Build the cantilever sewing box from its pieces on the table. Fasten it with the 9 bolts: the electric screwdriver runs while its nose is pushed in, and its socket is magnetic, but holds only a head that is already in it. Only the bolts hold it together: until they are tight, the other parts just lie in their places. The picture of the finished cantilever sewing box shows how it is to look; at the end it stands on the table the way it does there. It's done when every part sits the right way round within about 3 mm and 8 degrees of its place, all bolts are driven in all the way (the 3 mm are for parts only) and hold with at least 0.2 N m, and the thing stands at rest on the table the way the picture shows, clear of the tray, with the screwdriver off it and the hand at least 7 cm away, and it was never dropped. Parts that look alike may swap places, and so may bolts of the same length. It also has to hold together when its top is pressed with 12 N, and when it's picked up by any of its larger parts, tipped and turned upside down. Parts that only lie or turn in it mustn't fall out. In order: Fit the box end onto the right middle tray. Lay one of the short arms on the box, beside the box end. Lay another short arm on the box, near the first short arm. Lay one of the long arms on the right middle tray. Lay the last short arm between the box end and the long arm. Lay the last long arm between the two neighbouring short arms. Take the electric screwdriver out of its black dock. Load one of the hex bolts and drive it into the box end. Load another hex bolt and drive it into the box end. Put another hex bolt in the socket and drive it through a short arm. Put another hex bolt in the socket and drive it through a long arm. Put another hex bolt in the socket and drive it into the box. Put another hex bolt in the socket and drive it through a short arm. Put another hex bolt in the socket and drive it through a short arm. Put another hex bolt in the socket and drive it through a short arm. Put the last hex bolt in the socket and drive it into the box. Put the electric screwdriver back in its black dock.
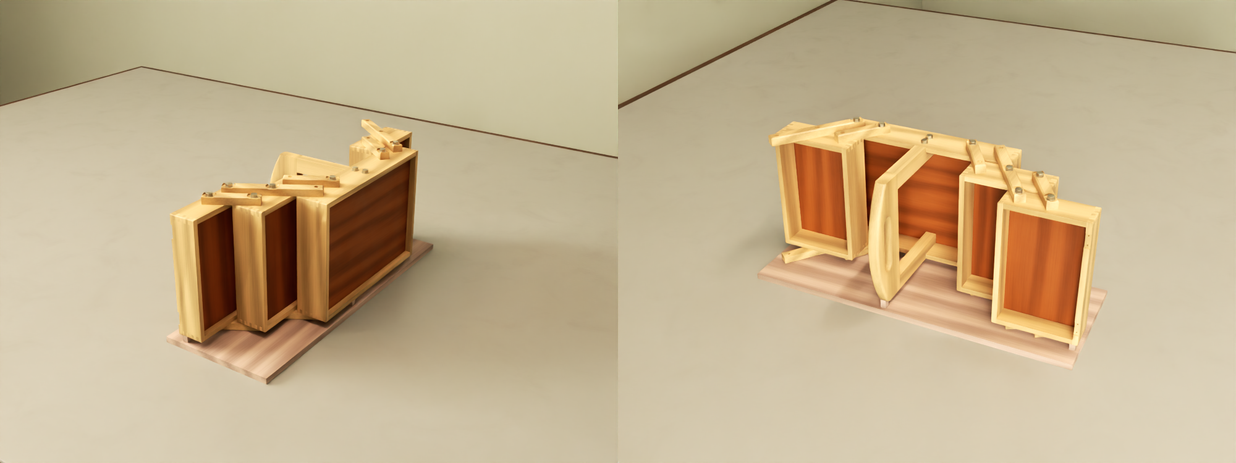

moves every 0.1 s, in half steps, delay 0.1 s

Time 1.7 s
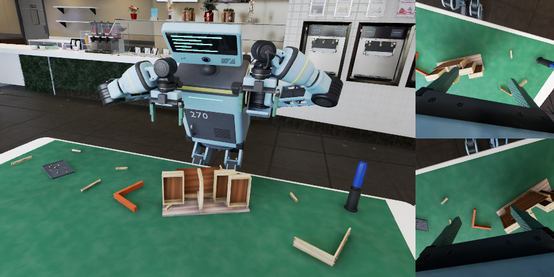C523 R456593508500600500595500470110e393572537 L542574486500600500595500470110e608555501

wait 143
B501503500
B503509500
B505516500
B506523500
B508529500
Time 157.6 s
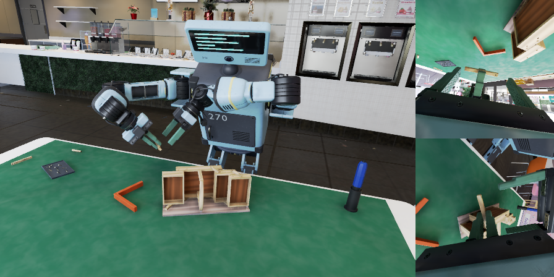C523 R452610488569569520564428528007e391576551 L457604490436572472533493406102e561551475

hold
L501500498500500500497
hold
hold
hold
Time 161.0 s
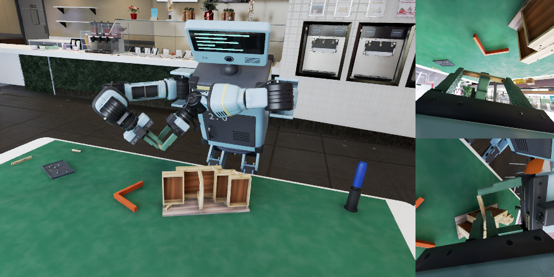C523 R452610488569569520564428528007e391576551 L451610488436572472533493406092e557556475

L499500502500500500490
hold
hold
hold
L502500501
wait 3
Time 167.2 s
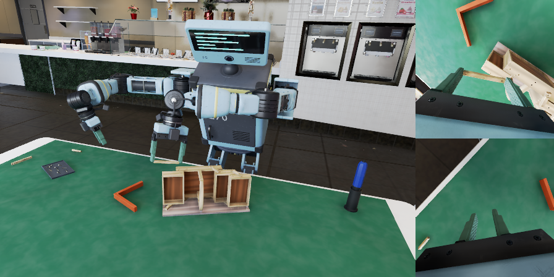C523 R374631536531595508556489418035e383576605 L462614460490598481584519550092e545563479

R423526554509540518500 L520496499526442494500
R425528555507540517500 L518504503525446496500
R423530554505540518500 L516510501522452493500
R423530554503540517500 L512522501515466493500
R425528555503540517500 L506534502508482496500
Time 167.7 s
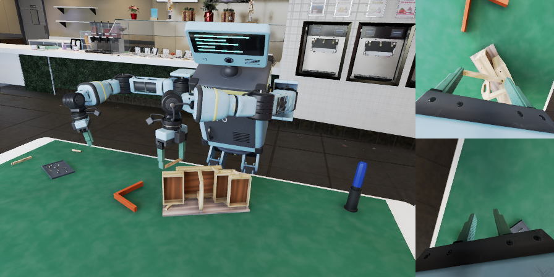C523 R354639551518598504522500402038e385576614 L467616460500600499553501585092e541566480

R425528555503542517500 L502532501
R423530554500542517504e507506517 L500524500
R423528554499540516500 L500512500e503500500
R427526552499538516500e503506509
R444520539498530513497
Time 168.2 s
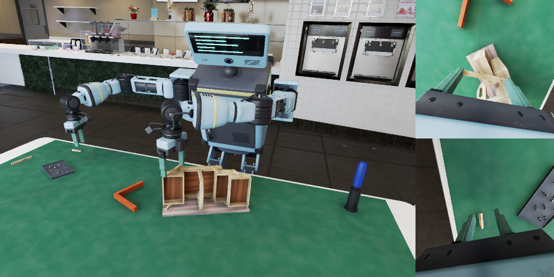C523 R333646565504600500483501401042e386576617 L467621461500600500551500586092e542569480

R463518528501520508500
R481506513499510504500
R495504504 L500502500
hold
hold
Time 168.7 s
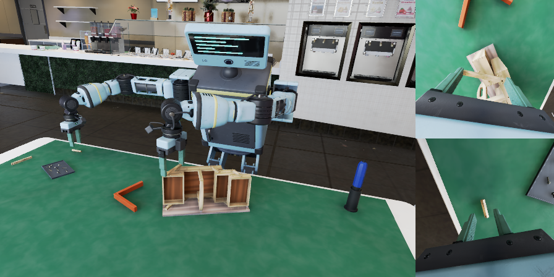C523 R328648569500600500474500403039e387577618 L467621461501600500551500586092e542569480

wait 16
L500502500
L502510501502498501500
L502516504
L500514503
L500510500
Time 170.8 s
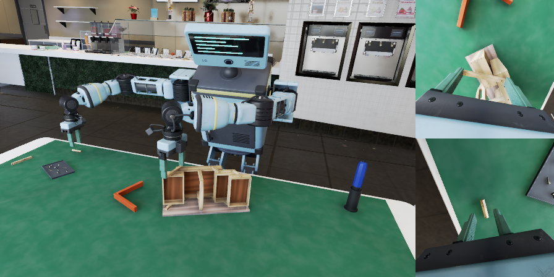C523 R328648569500600500474500403039e387577618 L467624461500600501550499587092e542571479

L500508500
L500510500
hold
hold
L500510500
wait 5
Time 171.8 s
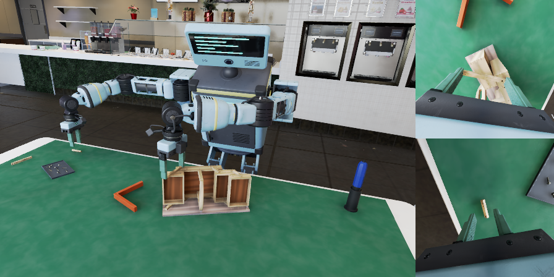C523 R328648569500600500474500403039e387577618 L467624461500600501550499587092e542571479

hold
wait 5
L503502500
L503500500
hold
hold
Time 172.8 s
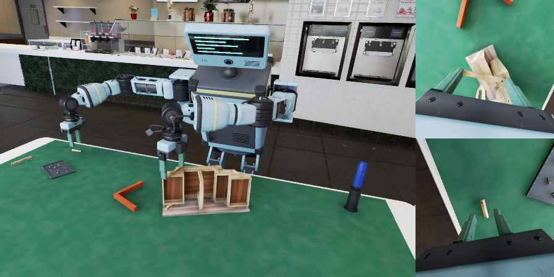C523 R328648569500600500474500403039e387577618 L467624461500600501550500587092e542571479

L503502500
L501504498
L500506500
L502508501
hold
L502508501501502498500
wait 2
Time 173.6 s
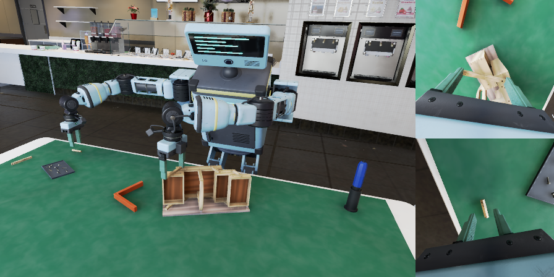C523 R328648569500600500474500403039e387577618 L467624461500600500551500586092e542571479

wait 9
L503502500
L503498500
hold
L503500500500498500500
hold
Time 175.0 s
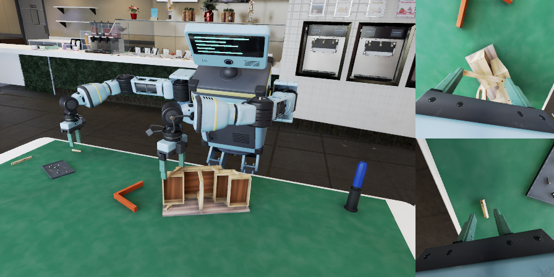C523 R328648569500600500474500403039e387577618 L467624461500600501550499586092e542571479

L501504498
L501506498
L503508500
hold
hold
hold
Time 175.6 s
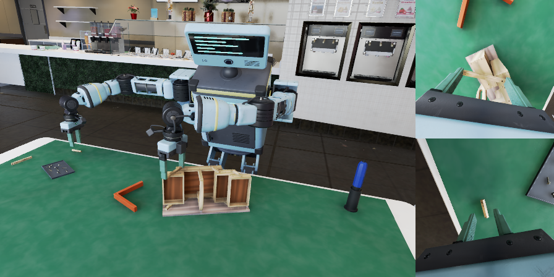C523 R328648569500600500474500403039e387577618 L467624461499600500550500587092e543571479

hold
hold
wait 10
L502502501
L502498501
hold
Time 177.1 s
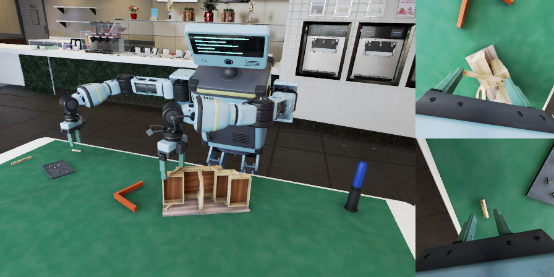C523 R328649569500600500474500403039e387577618 L467624461500600501550500587092e543571479

hold
L500502500
L498504499
L498506499
L497508500
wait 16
L498508499
hold
L500508500
hold
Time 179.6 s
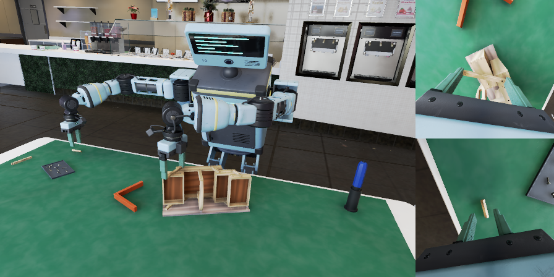C523 R328648569500600500474500403039e387577618 L468624461500600500550500587092e543571479

L500508503
L499508504
L498508503
hold
L496508502
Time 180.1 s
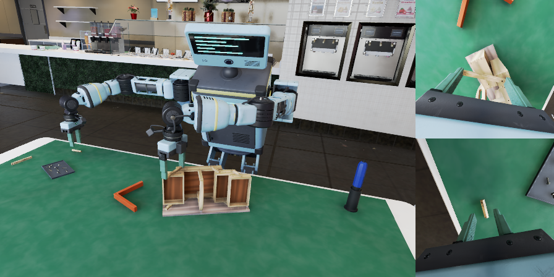C523 R328648569500600500474500403039e387577618 L467624461500600500550500587092e543571479

hold
L497508500
hold
L502504501
hold
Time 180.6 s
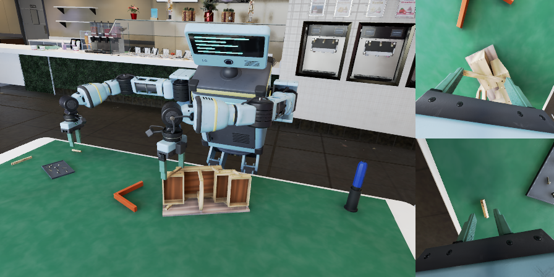C523 R328648569500600500474500403039e387577618 L467624461500600500550500587092e542572479

hold
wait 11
L502504501501500498514
L502504501501500498509
L502504501500500500500
hold
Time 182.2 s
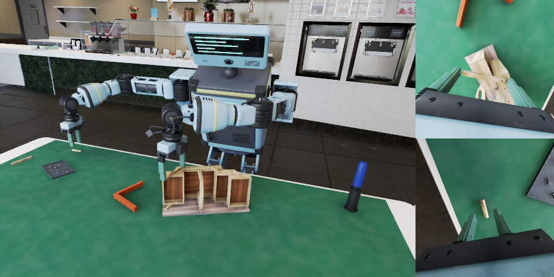C523 R328648569500600500474500403039e387577618 L467625461500600501550499587101e542572479

L500496500
L500490500
L500478500
L500466500
L498462499
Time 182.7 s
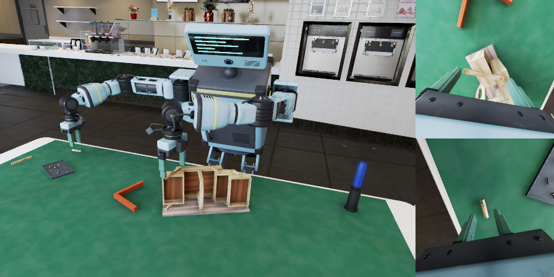C523 R328648569500600500474500403039e387577618 L467620461500600501550499587101e542570479

L500470500
L500484500
L500494500
hold
hold
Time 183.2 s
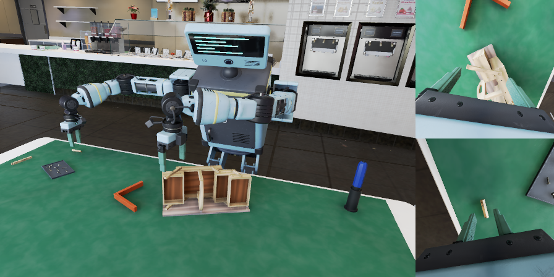C523 R328648569500600500474500403039e387577618 L467616461500600501550499587101e542568480

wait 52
R500502500500502500497
R499508502
R499516502500500500494
R499528504500500500494
R499538504500500500493
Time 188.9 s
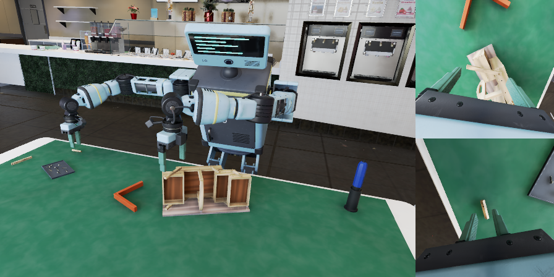C523 R328652570500600500473500404030e386578617 L467616461500600501550499587101e542568480

R500536503
R500528503
R499518502
R500510500
R500504503
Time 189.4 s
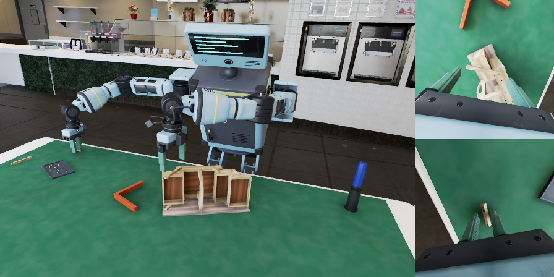C523 R328659570500600500473500404026e386578615 L467616461500600501550499587101e542568480

R501500506
R503498507
R503496507
R501494506
R499492504500500500505
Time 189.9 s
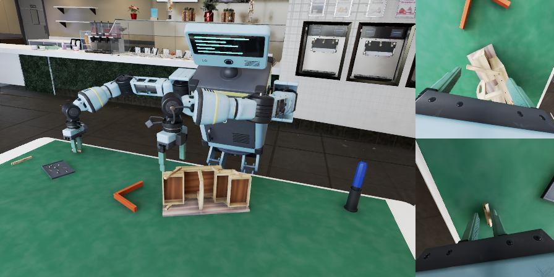C523 R328658572500600500473500404026e386578617 L467616461500600501550499587101e542568480

R500490500
R500484497500500500507
R499470494
R499462494500500500503
R499466494
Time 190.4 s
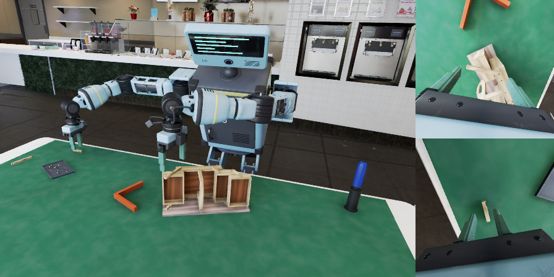C523 R328652571500600500473500404040e387577618 L467616461500600501550499587101e542568480

R500476497
R500488497
hold
hold
hold
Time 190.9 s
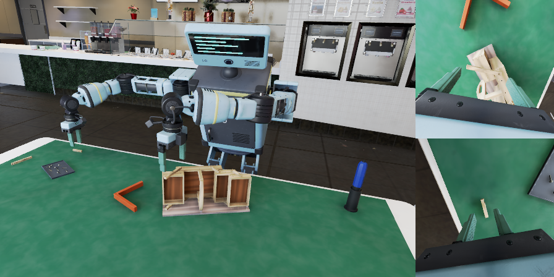C523 R328649570500600500473500404040e387577618 L467616461500600501550499587101e542568480

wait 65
R500500500500500500494
R500508500
R500518500
R500530500500500500494
R500536500
R500534500500500500494
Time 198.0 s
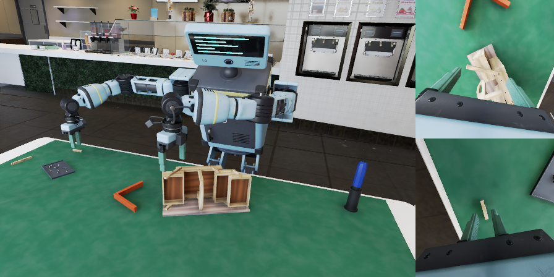C523 R328653570500600500473500404028e386577617 L467616461500600501550499587101e542568480

R500528500
R500520500
R499512502
hold
hold
